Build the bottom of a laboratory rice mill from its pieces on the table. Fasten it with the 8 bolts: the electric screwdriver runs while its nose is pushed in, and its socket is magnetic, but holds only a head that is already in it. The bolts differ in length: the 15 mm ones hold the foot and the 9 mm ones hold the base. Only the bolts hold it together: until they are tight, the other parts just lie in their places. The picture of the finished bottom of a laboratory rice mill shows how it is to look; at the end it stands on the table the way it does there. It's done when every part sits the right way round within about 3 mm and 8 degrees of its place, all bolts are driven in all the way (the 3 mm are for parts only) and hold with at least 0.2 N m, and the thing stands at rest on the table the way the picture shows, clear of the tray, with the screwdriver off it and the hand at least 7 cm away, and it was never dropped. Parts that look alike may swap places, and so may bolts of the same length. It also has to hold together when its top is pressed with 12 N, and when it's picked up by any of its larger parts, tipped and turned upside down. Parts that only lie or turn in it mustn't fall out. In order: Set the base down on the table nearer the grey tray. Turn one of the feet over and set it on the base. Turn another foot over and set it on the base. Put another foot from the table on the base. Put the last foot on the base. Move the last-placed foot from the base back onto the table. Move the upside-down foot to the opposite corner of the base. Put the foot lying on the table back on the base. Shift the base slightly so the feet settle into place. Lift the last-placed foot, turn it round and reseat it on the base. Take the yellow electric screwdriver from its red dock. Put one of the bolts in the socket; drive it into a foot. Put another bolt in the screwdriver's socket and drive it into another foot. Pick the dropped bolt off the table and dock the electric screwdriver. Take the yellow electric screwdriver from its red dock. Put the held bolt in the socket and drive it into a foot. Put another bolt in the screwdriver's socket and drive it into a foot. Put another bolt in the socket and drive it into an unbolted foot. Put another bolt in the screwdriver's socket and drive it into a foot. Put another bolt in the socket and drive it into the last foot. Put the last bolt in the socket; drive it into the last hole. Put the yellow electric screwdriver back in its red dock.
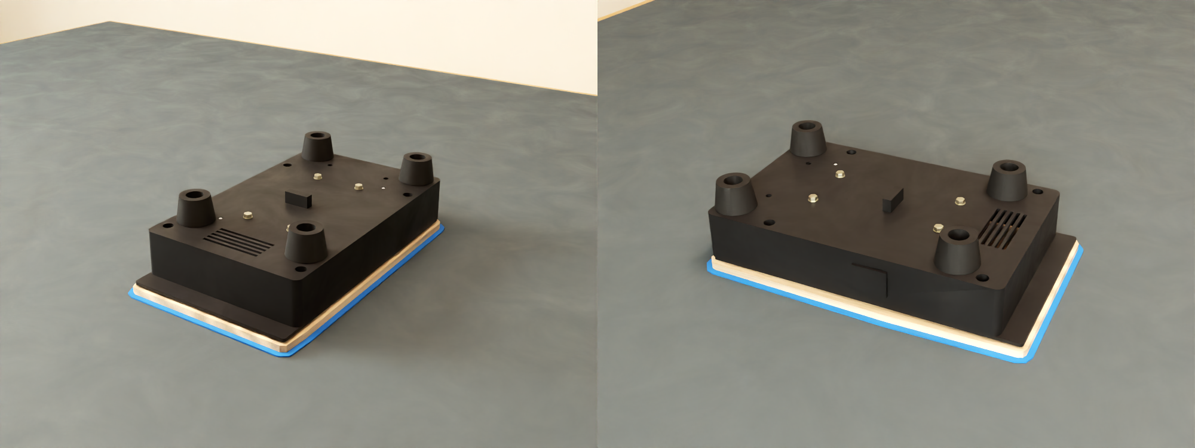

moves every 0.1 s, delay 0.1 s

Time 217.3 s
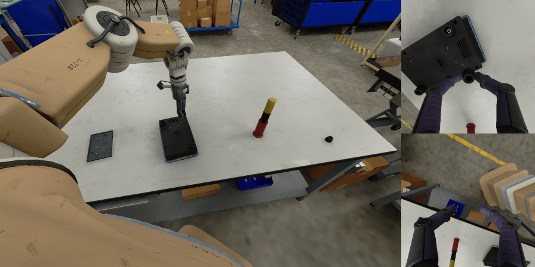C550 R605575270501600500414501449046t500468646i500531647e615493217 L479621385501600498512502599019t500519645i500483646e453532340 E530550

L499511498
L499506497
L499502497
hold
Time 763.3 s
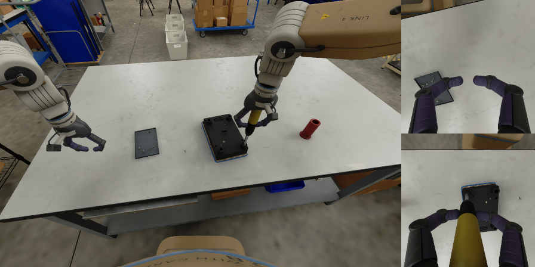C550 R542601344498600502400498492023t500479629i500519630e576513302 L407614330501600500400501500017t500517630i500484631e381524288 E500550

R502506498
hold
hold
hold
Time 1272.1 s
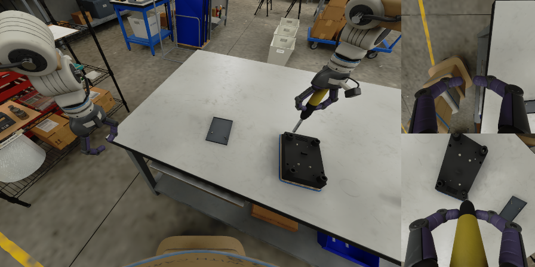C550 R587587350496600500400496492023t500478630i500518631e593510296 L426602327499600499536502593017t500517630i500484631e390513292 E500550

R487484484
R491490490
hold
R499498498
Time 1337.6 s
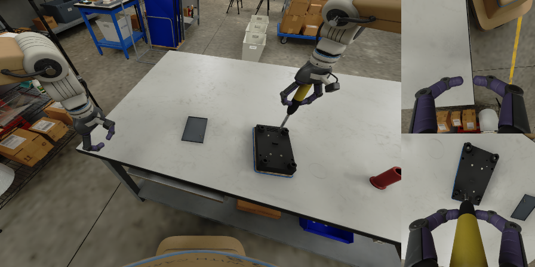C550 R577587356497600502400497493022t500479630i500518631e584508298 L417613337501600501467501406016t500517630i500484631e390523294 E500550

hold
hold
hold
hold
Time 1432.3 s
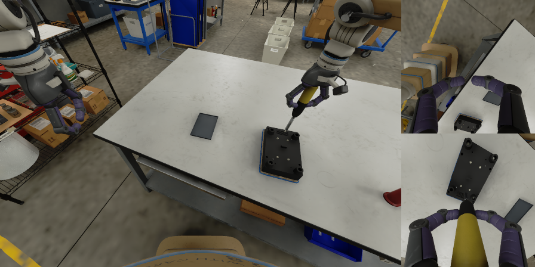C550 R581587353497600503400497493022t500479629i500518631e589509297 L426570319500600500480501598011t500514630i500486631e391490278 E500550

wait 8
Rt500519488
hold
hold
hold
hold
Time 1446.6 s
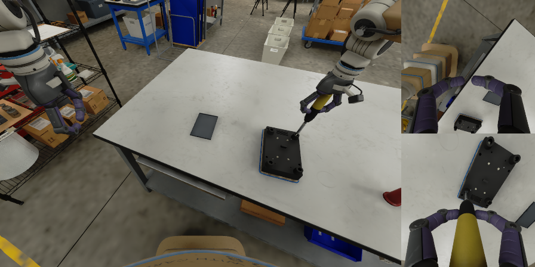C550 R595594354496600503400497492022t500479629i500518631e595514296 L426570319500600500480501598011t500514630i500486631e391490278 E500550

hold
R499499497
R499500497
R499501497
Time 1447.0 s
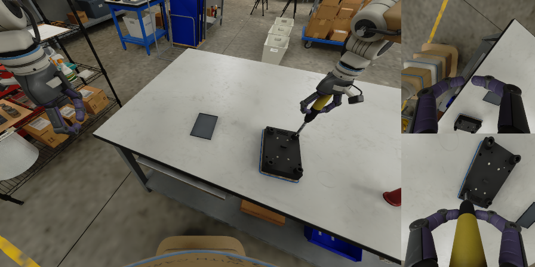C550 R595594353496600503400497492022t500479629i500518631e596514296 L426570319500600500480501598011t500514630i500486631e391490278 E500550

R499501497
R499501497
R500502498
R500503498
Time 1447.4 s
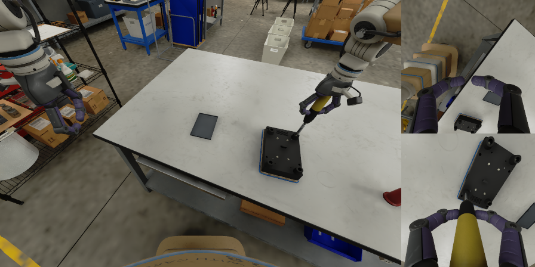C550 R595595353496600503400497492022t500479629i500518631e597514296 L426570319500600500480501598011t500514630i500486631e391490278 E500550

R500497498
hold
hold
hold
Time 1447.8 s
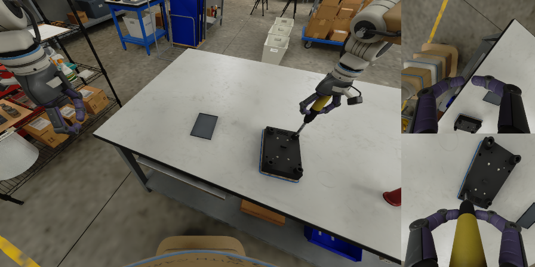C550 R595595353496600503400497492022t500479629i500518631e596514296 L426570319500600499480501598011t500514630i500486631e391490278 E500550

hold
hold
hold
R500496498
R499495498
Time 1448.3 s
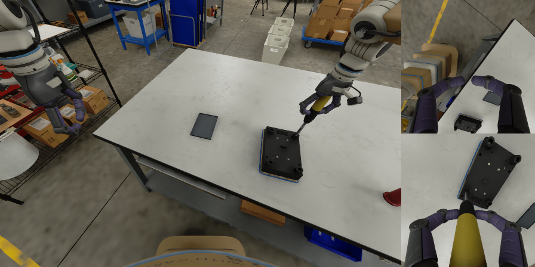C550 R595595353496600503400496492022t500479629i500518631e596514296 L426570319500600500480501598011t500514630i500486631e391490278 E500550

R499495498
hold
hold
hold
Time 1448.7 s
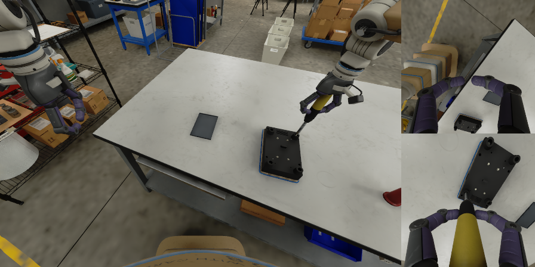C550 R595594353496600503400497492022t500479629i500518631e596514296 L426570319500600500480501598011t500514630i500486631e391490278 E500550

hold
hold
hold
hold
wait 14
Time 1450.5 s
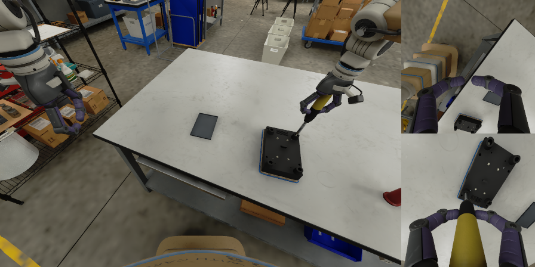C550 R595594353496600503400497492022t500479629i500518631e596514296 L426570319500600500480501598011t500514630i500486631e391490278 E500550

hold
hold
hold
hold
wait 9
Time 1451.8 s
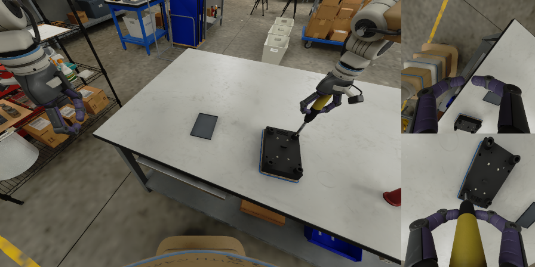C550 R595594353496600503400497492022t500479629i500518631e596514296 L426570319500600500480501598011t500514630i500486631e391490278 E500550

hold
hold
hold
hold
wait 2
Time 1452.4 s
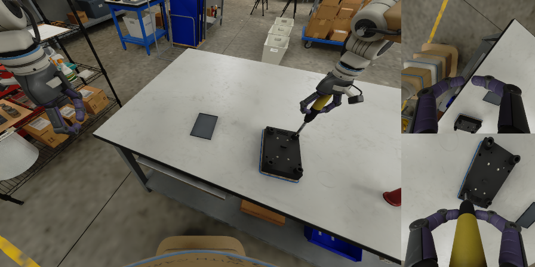C550 R595594353496600503400497492022t500479629i500518631e596514296 L426570319500600500480501598011t500514630i500486631e391490278 E500550

hold
hold
hold
hold
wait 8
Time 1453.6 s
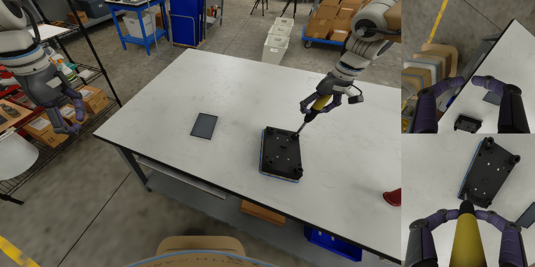C550 R595594353496600503400497492022t500479629i500518631e596514296 L426570319500600500480501598011t500514630i500486631e391490278 E500550

Rt500519488
hold
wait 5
R500498498
R500499498
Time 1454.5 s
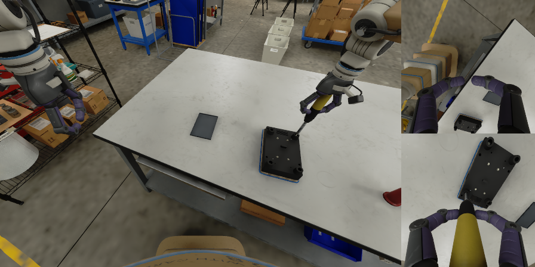C550 R595594353496600503400497492022t500479629i500518631e596514296 L426570319500600500480501598011t500514630i500486631e391490278 E500550

R500500498
R500500498
R500501497
R500501497
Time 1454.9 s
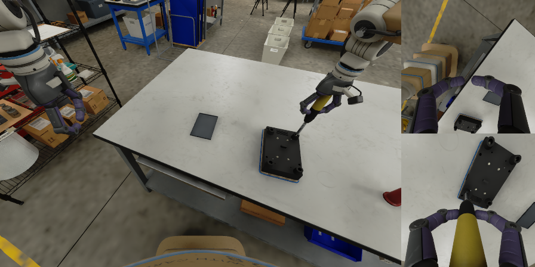C550 R595595353496600503400497492022t500479629i500518631e596514296 L426570319500600500480501598011t500514630i500486631e391490278 E500550

R500501498
R500501498
R499501498
R499501498
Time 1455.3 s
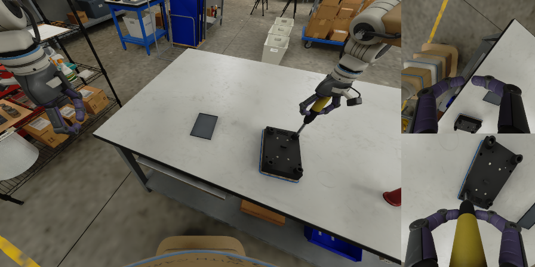C550 R595596353496600503400497492022t500479629i500518631e596515296 L426570319500600500480501598011t500514630i500486631e391490278 E500550

R499501498
R500502498
R500498498
hold
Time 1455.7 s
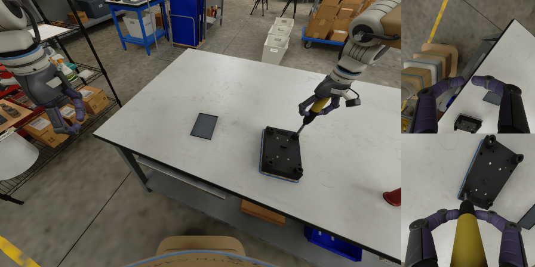C550 R595597354496600503400497492022t500479629i500518631e597515296 L426570319500600500480500598011t500514630i500486631e391490278 E500550

hold
hold
hold
hold
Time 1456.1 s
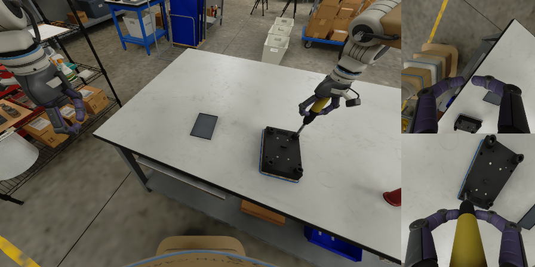C550 R595597353496600503400497492022t500479629i500518631e596515296 L426570319500600499480501598011t500514630i500486631e391490278 E500550

hold
R499501497
R499504497
R500505498
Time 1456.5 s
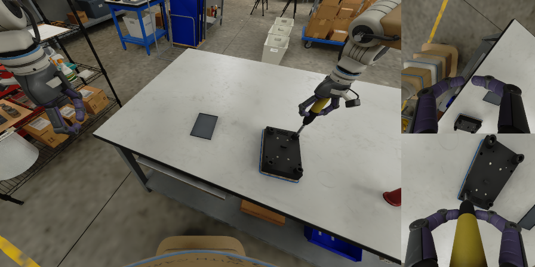C550 R595597353496600503400497492022t500479629i500518631e597516296 L426570319500600500480501598011t500514630i500486631e391490278 E500550

R500506498
hold
R500504498i500471480
R500505497
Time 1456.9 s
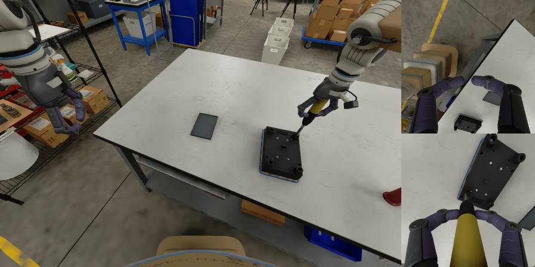C550 R595598354496600503400497492022t500479629i500518630e597516297 L426570320500600500480501598011t500514630i500486631e392490278 E500550

R500505497
R500505497
R501506498t500519489
hold
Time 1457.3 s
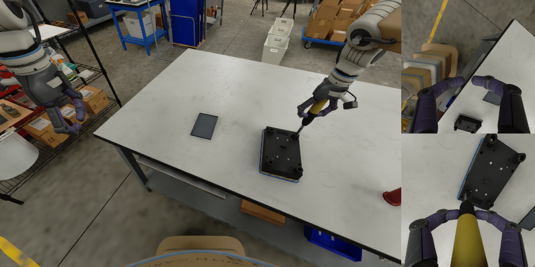C550 R595599354496600504400497492022t500479629i500518630e597517297 L426570320500600500480501598011t500514630i500486631e392490278 E500550

R500506497
R500506497
Rt500518490
hold
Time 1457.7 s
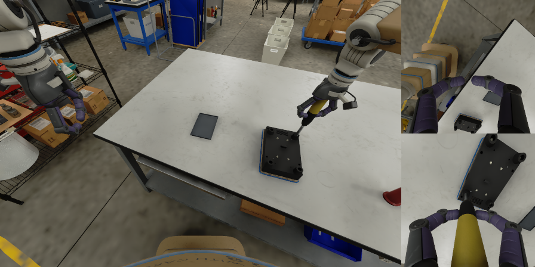C550 R595599354496600504400497492022t500479629i500518630e597517297 L426570320500600500480501598011t500514630i500486631e392490278 E500550

R501506497
hold
R501506497
hold
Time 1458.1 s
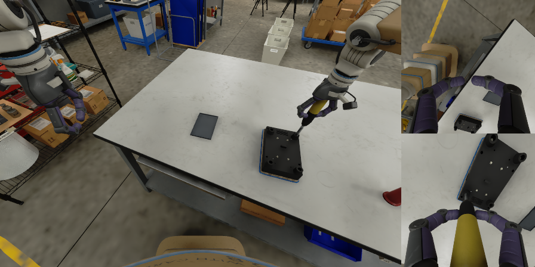C550 R595599354496600504400497492022t500479628i500518630e597517297 L426570320500600500480501598011t500514630i500486631e392490278 E500550

hold
R500507497
hold
R501506497
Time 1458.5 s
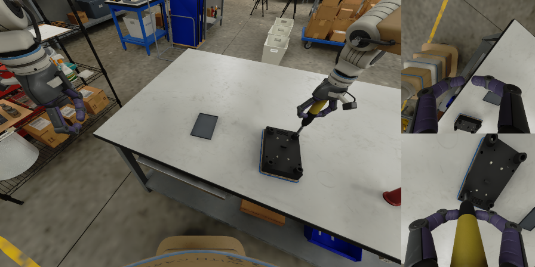C550 R595599354496600504400497492022t500479628i500518630e597517297 L426570320500600500480501598011t500514630i500486631e392490278 E500550

hold
R501506498
hold
hold
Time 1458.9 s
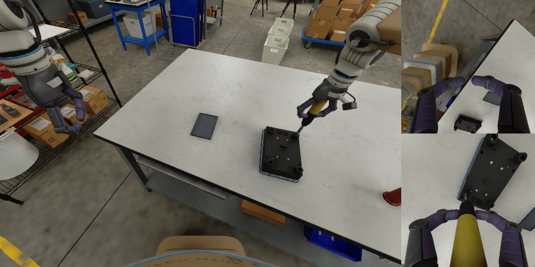C550 R595599354496600504400497492022t500479628i500518630e597517297 L426570320500600500480501598011t500514630i500486631e392490278 E500550

R501506497
hold
R500506497
hold
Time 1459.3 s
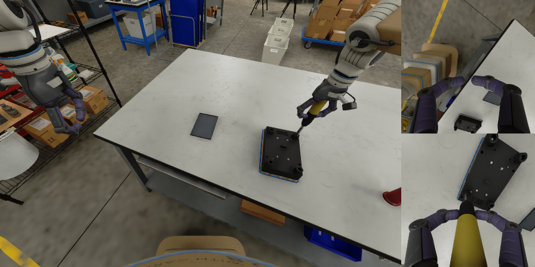C550 R595600354496600504400497492022t500479628i500518630e597517297 L426570320500600500480501598011t500514630i500486631e392490278 E500550

R501506497
hold
R501506497
hold
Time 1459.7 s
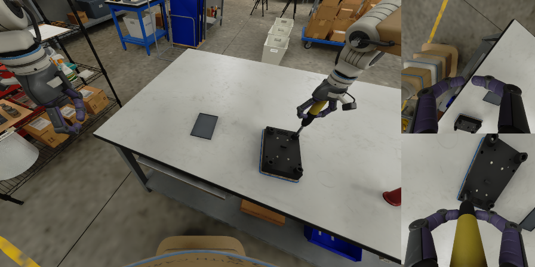C550 R595600354496600504400497492022t500479628i500518630e597517297 L426570320500600500480501598011t500514630i500486631e392490278 E500550

hold
R500507498
hold
R501506497
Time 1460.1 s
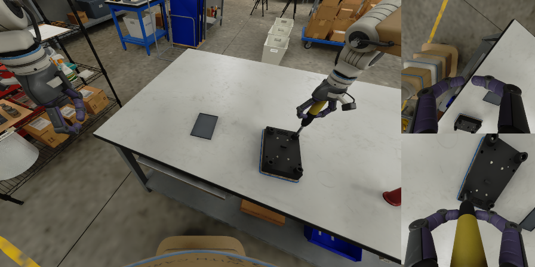C550 R595600354496600504400497492022t500479628i500518630e597518297 L426570320500600500480501598011t500514630i500486631e392490278 E500550

hold
hold
hold
R500506497
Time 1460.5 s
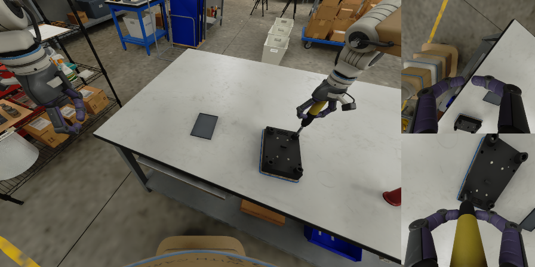C550 R595600354496600503400497492022t500479628i500518630e597518297 L426570320500600500480501598011t500514630i500486631e392490278 E500550

R501506497
hold
hold
hold
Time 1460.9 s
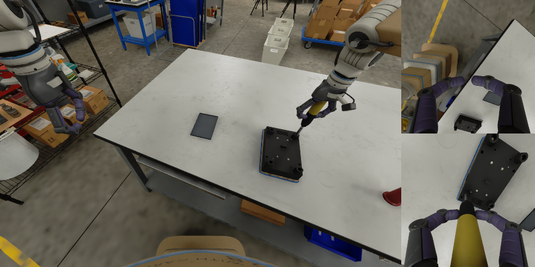C550 R595600354496600504400497491023t500479628i500518630e597518297 L426570320500600500480501598011t500514630i500486631e392490278 E500550

R501507497
hold
hold
hold
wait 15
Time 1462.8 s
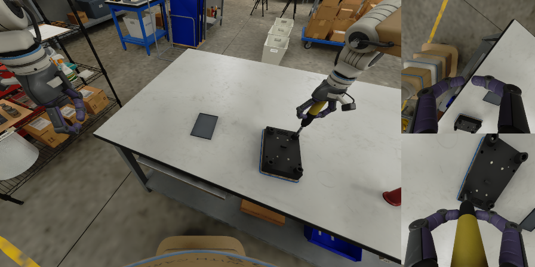C550 R595600354496600504400497492023t500479628i500518630e597518297 L426570320500600500480501598011t500514630i500486631e392490278 E500550

hold
hold
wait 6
R501506498
R501504498
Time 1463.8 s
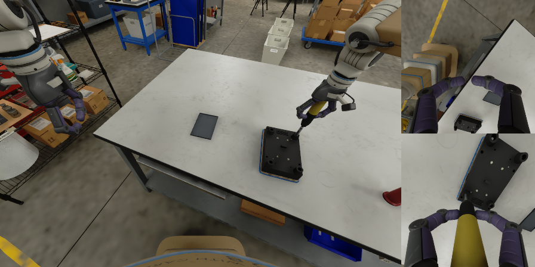C550 R595600354496600504400497492023t500479628i500518630e597518297 L426570320500600500480501598011t500514630i500486631e392490278 E500550

R501502497
R500500497499500500500
R500498497498500500500i500471480
R500497497498500500500
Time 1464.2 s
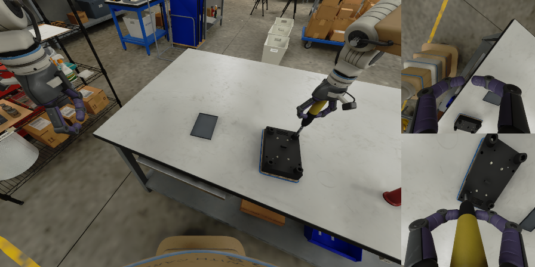C550 R595600354496600503400497492023t500479629i500518630e597517297 L426570320500600499480501598011t500514630i500486631e392490278 E500550

R499495497498500500500
R499492498
R499486498499500500500t500519489
R499479497
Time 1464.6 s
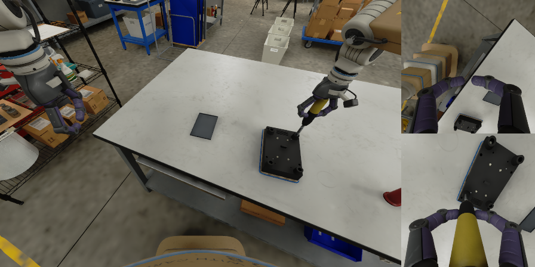C550 R595598353496600500400496492022t500479629i500517631e593517298 L426570319500600499480501598011t500514630i500486631e391490277 E500550

R496478495
R492476493
R483476488
R472476483501500500500t500519488e507479489
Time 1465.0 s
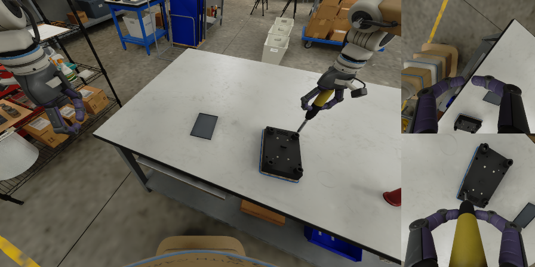C550 R592588352497600500400497492022t500479629i500518631e592512297 L426570319500600499480501598011t500514630i500486631e391490277 E500550

R464479478
R460481476501500500500e503479488
R459482476501501500500
R460482477e494483493
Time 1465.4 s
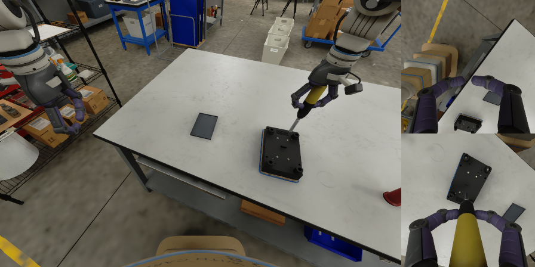C550 R577580344497600502400498492022t500479629i500518631e596503291 L426570319500600499480501598011t500514630i500486631e391490278 E500550

R468485482e491484495
R477489486500500501500
R487494491
hold
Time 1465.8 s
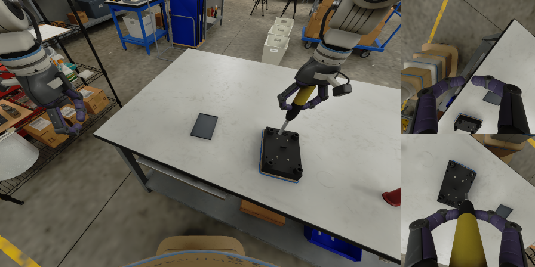C550 R565575338497600503400498492022t500479629i500518631e594496288 L426571319500600499480501598011t500514630i500486631e392490278 E500550

hold
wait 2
R500498498
hold
hold
